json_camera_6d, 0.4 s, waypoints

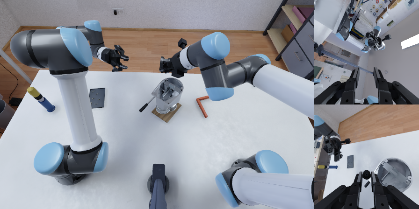R 37 -153 712, -48 5 88, 86 22 46, 19. L -156 -200 777, 70 39 -60, 19 -91 -37, 34. Camera 850, 0 -53 -85
{"right": {"position": [0.037, -0.153, 0.712], "rotation": [0.172, -0.974, 0.148, 0.862, 0.221, 0.456], "gripper": 0.019}, "left": {"position": [-0.156, -0.200, 0.777], "rotation": [0.690, -0.141, 0.710, 0.191, -0.910, -0.367], "gripper": 0.034}}

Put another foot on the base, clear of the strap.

{"right": {"position": [0.100, -0.124, 0.758], "rotation": [0.187, -0.890, 0.417, 0.971, 0.231, 0.057], "gripper": 0.011}, "left": {"position": [-0.219, -0.212, 0.796], "rotation": [0.711, -0.341, 0.615, 0.248, -0.697, -0.673], "gripper": 0.034}}
